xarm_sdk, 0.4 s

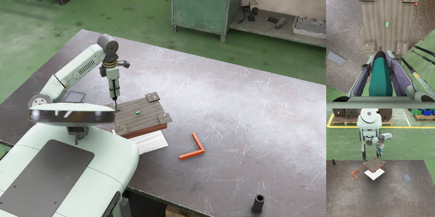R 623 158 342, -2 0 -100, -71 -70 2, 27. Base. Camera -470 -560 1448, 67 29 -69, 39 -92 -1
arm.set_servo_cartesian([622.9, 158.5, 342.4, 179.0, 0.6, -45.3])
arm.set_gripper_position(189)
base.move(0.0, 0.0, 0.0)

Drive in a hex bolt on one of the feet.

arm.set_servo_cartesian([648.1, 172.4, 343.3, 179.7, 1.0, 6.4])
arm.set_gripper_position(2)
